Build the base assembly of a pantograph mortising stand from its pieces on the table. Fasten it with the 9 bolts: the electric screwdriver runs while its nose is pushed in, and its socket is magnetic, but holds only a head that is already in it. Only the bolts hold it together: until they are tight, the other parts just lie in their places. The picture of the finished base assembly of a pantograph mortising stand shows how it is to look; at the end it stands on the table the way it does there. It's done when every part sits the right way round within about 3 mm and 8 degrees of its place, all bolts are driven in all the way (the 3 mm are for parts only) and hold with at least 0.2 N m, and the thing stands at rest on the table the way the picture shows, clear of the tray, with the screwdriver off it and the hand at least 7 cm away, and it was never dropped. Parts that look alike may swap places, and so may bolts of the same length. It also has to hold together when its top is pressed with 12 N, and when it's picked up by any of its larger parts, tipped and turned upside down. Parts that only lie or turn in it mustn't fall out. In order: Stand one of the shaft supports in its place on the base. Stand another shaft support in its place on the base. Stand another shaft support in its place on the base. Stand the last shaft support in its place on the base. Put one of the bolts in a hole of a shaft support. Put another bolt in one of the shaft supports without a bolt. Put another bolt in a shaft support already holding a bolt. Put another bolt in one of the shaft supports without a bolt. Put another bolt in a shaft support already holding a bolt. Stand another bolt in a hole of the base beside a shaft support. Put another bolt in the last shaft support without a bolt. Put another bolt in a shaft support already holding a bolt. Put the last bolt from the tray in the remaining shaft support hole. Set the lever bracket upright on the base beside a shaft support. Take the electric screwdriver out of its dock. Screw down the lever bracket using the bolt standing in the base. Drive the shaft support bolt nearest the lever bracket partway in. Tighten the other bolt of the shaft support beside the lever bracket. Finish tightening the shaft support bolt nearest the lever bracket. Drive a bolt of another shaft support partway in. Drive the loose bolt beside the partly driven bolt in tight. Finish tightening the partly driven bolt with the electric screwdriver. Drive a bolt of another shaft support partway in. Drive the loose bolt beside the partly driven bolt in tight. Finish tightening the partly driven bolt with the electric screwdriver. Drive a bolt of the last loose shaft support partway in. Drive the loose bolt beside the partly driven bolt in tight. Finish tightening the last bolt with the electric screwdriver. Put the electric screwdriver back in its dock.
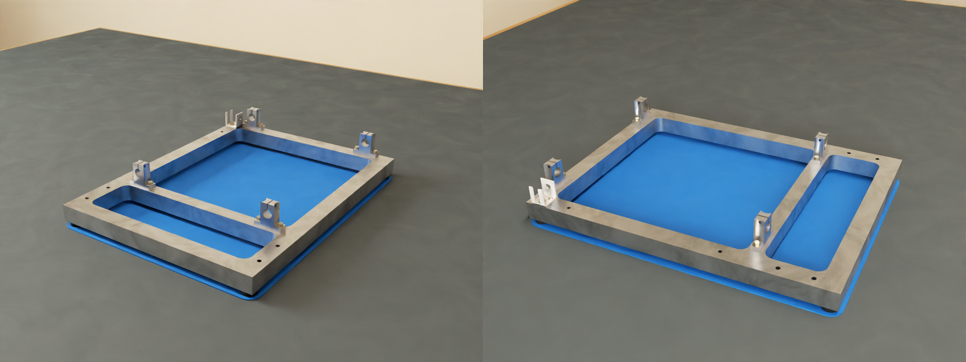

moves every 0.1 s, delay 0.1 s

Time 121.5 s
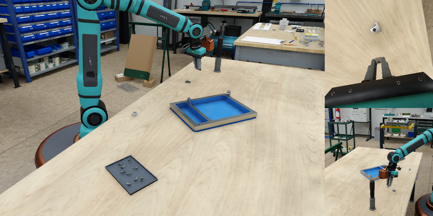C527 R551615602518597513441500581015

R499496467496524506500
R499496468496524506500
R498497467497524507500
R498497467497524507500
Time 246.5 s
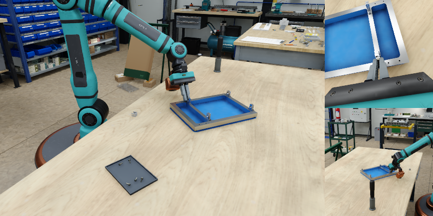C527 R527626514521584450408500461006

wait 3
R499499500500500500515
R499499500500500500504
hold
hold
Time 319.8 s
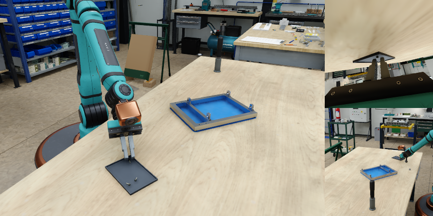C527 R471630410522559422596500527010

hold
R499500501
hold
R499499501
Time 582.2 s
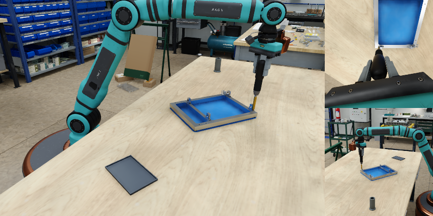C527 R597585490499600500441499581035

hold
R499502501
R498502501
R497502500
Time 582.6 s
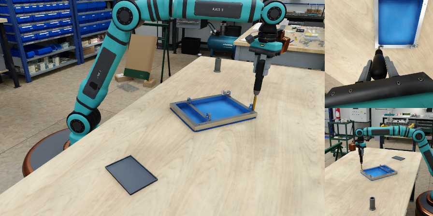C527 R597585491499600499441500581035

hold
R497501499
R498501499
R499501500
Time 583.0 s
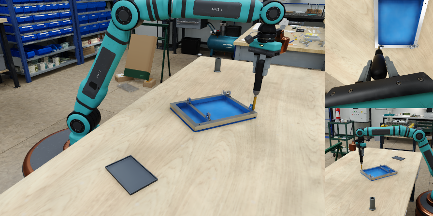C527 R597585491500600499441500581035

R499501500
hold
hold
hold
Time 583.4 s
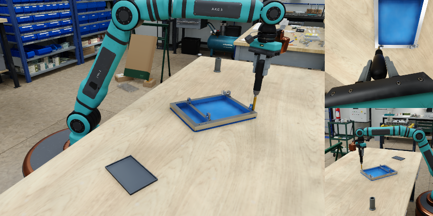C527 R597585491499600499441500581035

hold
hold
hold
R498502499
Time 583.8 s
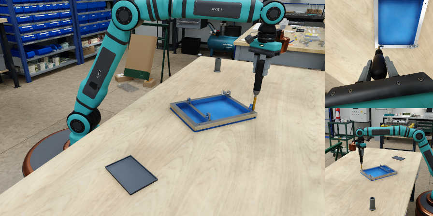C527 R597585491499600499441500581035

hold
R498503499
hold
hold
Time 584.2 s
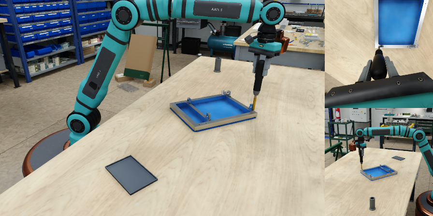C527 R597586491500600499441500581035

hold
R498502500
R498503500
hold
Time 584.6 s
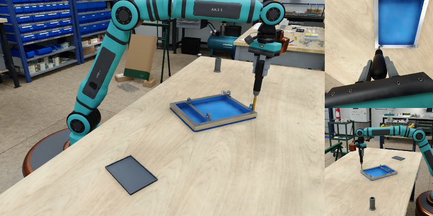C527 R597586491500600499441501581035

hold
hold
hold
hold
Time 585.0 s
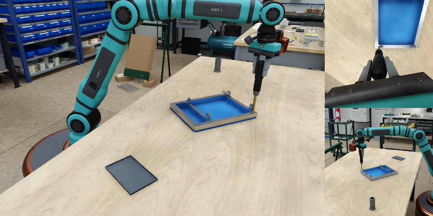C527 R597586491500600499441501581035

hold
R499503499
hold
hold
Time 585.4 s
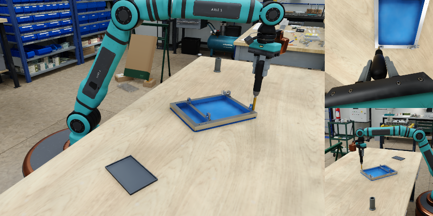C527 R597586491500600499440501580035

hold
hold
R498503500
hold
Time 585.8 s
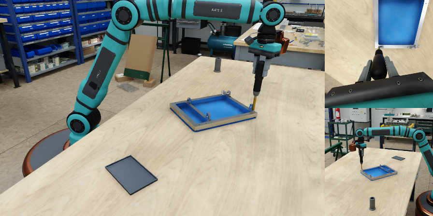C527 R597586491499600499441500581035

hold
hold
hold
hold
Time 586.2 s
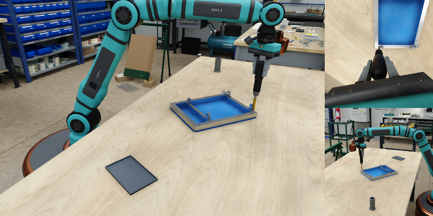C527 R597587491500600499441501581035

hold
hold
hold
hold
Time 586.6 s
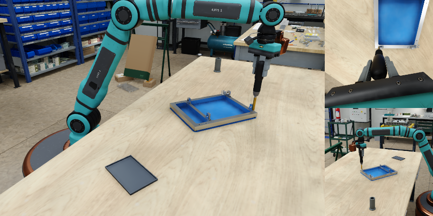C527 R597587491500600499441501581035

hold
hold
hold
hold
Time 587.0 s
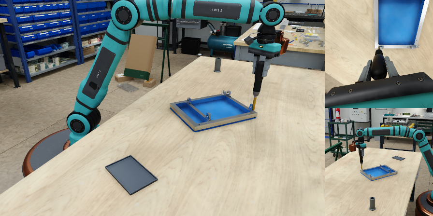C527 R597587491500600499441501581035

hold
hold
hold
hold
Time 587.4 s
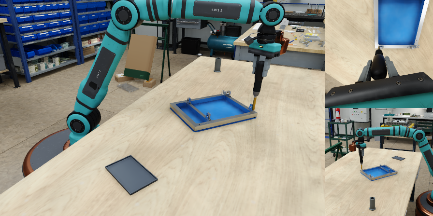C527 R597587491500600499441501581035

hold
hold
hold
hold
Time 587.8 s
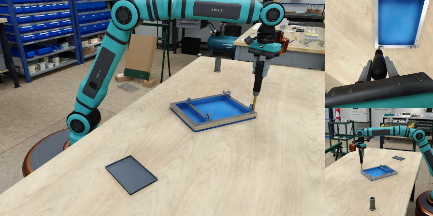C527 R597587491500600499441501581035

hold
hold
hold
R498502499
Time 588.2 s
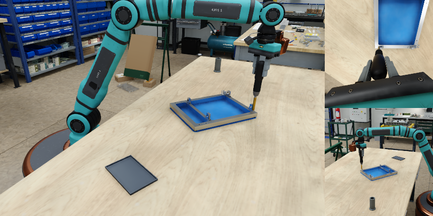C527 R597587491500600499441501581035

R499498499
R499493499
R499484499
R498474499
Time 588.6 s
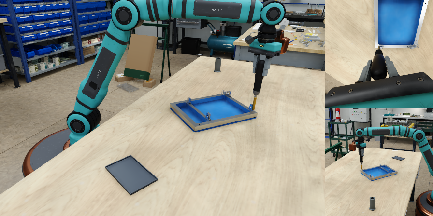C527 R597585491499600499441500581035

R498459500
R498448501
R499440501
R498434502
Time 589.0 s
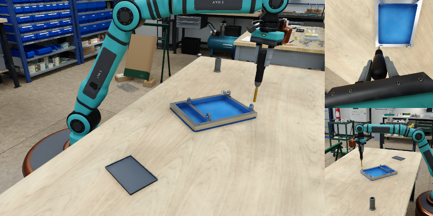C527 R597574491499600499441500581035

R497431505
R495437509
R494471512
R494510512
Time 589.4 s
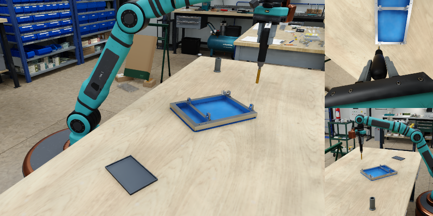C527 R596552493499600499441500581035

R494540510
R496551506
R497547503
R498539502
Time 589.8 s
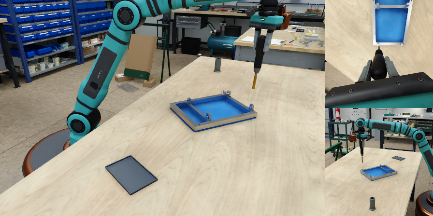C527 R595567496498600499441500581035

R498528501
R498519501
R498509501
hold
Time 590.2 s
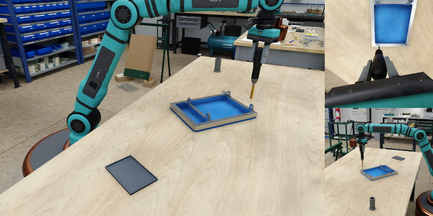C527 R595575496498600499441500581035

hold
hold
hold
hold
hold
hold
hold
hold
R499498500
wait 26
R498498500
R498500500
R498503501
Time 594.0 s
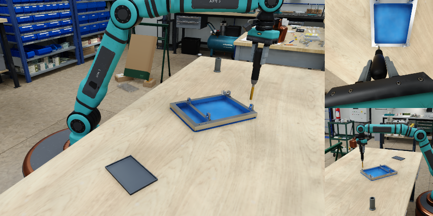C527 R595576497499600499441500581035

R498505501
R499505500
R499505500
R499504500
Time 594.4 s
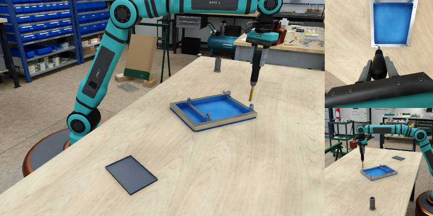C527 R595578497499600499441500581035

R499505500
R499505500
R499505499
R499505499
